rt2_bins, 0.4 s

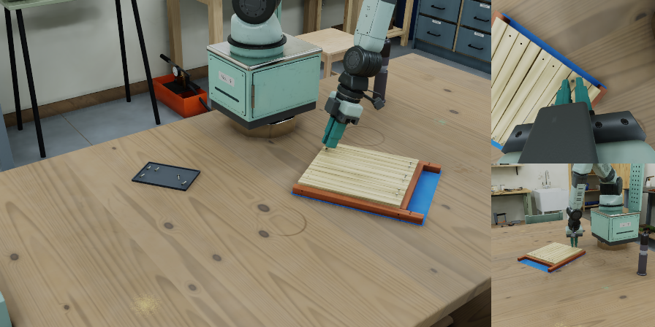R 275 9 57, -9 -31 -95, -97 26 1, 12. Camera 1258 -959 778, -71 50 -50, 58 82 0

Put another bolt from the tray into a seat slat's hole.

0 119 85 144 163 146 149 168
